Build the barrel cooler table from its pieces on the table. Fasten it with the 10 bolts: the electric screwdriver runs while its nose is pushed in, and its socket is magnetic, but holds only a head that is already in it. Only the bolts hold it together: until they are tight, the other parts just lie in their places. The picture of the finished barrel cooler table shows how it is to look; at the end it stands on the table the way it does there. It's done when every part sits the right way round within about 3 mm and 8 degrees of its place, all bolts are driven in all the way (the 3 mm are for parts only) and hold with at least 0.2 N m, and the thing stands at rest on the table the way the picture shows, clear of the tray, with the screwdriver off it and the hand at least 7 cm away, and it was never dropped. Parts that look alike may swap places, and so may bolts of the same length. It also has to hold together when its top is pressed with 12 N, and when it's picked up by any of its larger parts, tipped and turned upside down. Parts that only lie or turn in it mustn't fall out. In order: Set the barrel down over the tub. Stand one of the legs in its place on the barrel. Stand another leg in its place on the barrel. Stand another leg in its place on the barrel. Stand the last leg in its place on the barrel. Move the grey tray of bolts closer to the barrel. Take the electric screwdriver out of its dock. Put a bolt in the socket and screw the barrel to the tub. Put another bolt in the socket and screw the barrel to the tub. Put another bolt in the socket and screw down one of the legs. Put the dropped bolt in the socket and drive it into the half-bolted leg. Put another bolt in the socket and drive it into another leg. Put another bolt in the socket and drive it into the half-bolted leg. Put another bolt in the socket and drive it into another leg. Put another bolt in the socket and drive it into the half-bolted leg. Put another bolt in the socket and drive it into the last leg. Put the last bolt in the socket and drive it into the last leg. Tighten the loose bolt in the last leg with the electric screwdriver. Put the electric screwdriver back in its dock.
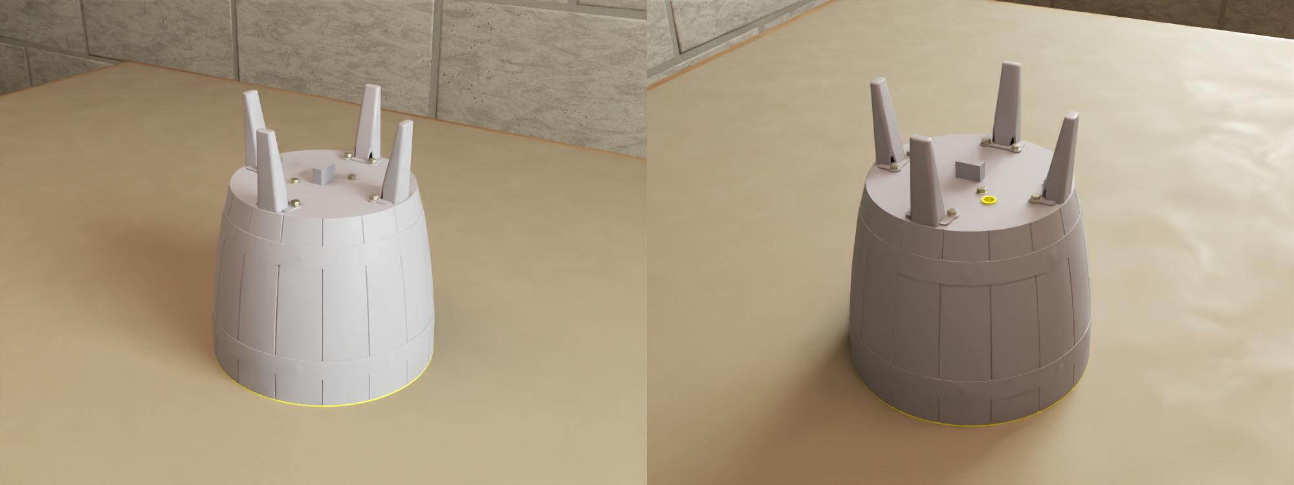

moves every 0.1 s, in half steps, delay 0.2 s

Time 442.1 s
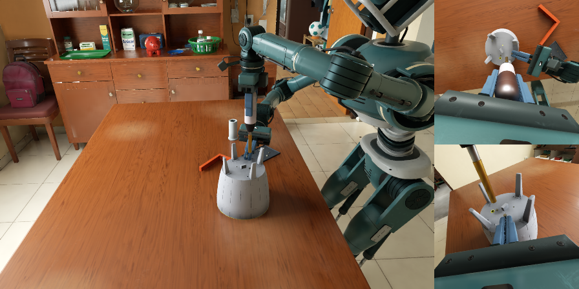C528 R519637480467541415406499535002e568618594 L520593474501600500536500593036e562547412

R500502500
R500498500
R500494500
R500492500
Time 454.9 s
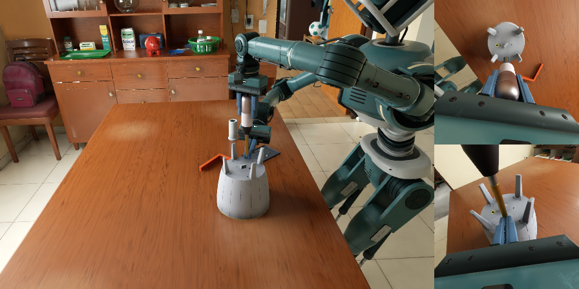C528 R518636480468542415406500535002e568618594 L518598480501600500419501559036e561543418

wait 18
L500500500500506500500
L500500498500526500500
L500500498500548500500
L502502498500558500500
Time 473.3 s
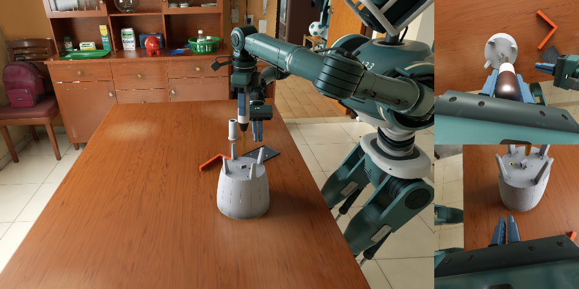C528 R532637509505582442401498487006e564596607 L515593475501600501535499594036e560548416

R514524546546460513500
R512522547544460515500
R512522547543458519500
R514524548539456520500
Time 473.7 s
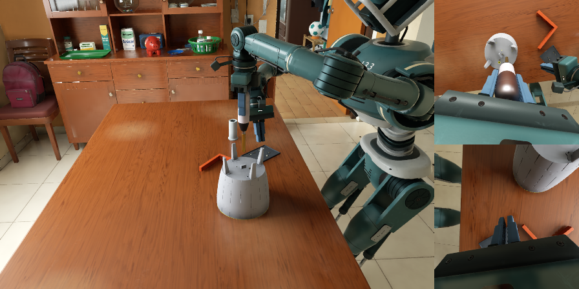C528 R535642519509596475409498458006e559591602 L515593475501600501535499594036e560548416

R514524548531452520500
R515526550522446516500
R517528552515442511500
R519528551508440509500e524492538
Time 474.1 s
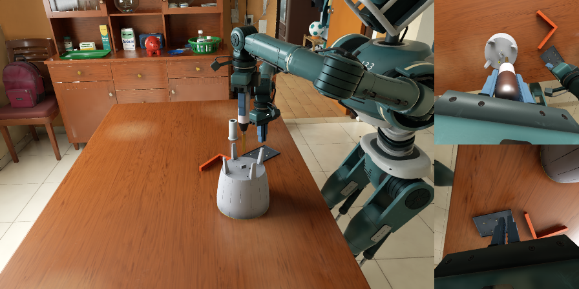C528 R538647529500600499430499429006e558588601 L515593475501600501535499594036e560548416

R519530551506440509500
R517528552504440509500
R519528551502440508500
R519528549502440508500
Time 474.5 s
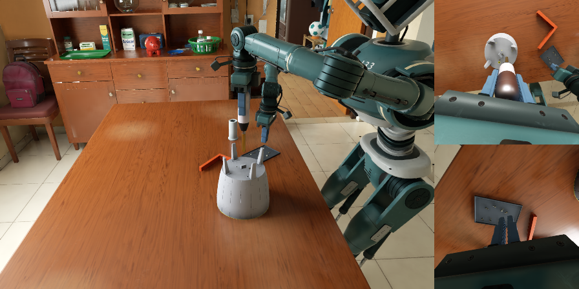C528 R542654540492600503467500406006e565587610 L515593475501600501535499594036e560548416

R518530547502442508500
R514534538502454508500
R509542525501472504500
R504542511500488502500
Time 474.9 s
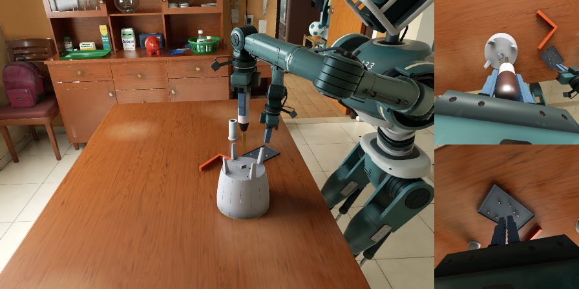C528 R545659549486599500503500400006e572587618 L515593475501600501535499594036e560548416

R500532502
R500518498
R500506500500500500500
hold
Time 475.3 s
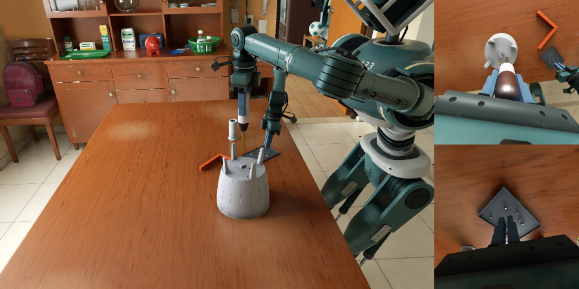C528 R546667551485599499511500401006e575589620 L515593475501600501535499594036e560548416

R500500500
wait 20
R500502500
R500510500
R502520500
R502524500
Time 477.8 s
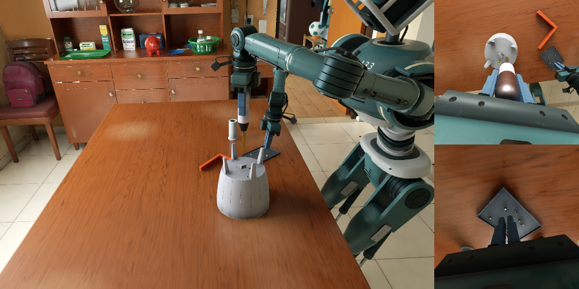C528 R546667551485599499511500401006e575590619 L515593475501600501535499594036e560548416

R502522500
R500516500498500502500
R500512500
R500510500
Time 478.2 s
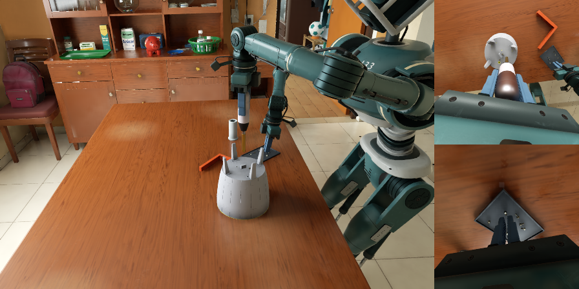C528 R546672551485599499511500401006e575592619 L515593475501600501535499594036e560548416

R500508500
hold
hold
hold
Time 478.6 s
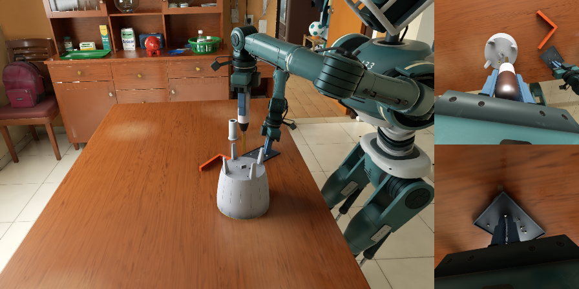C528 R546674551484599498511500401006e575593619 L515593475501600501535499594036e560548416

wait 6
R500502500500500500494
hold
hold
hold
hold
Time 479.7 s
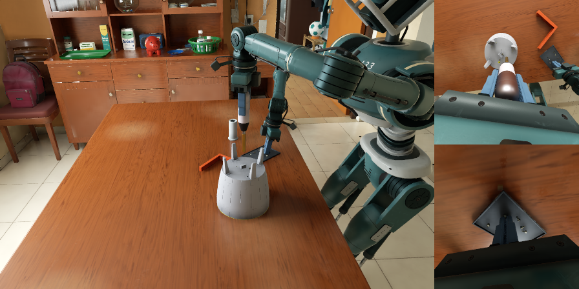C528 R546674551484599498511500401002e575593619 L515593475501600501535499594036e560548416

hold
hold
hold
hold
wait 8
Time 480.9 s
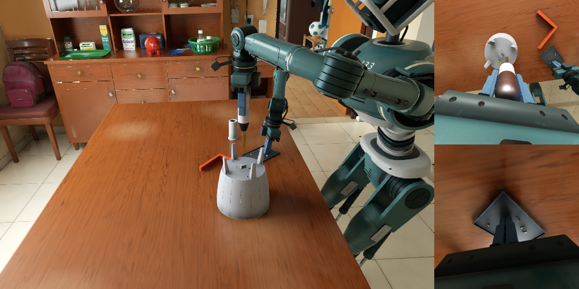C528 R546674551484599498511500401002e575593618 L515593475501600501535499594036e560548416

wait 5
R500498500
R500488500
R500474498500502500500
R498458490500510498500
R495452478501522496500
R488454464501540494500e460488468
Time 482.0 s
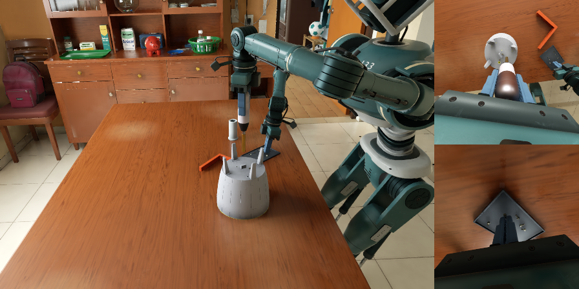C528 R546670550484599498510500401002e575591619 L515593475501600501535499594036e560548416

R482462453500554492500
R479466449498558490500
R483466448496560491500
R483464448496560493500
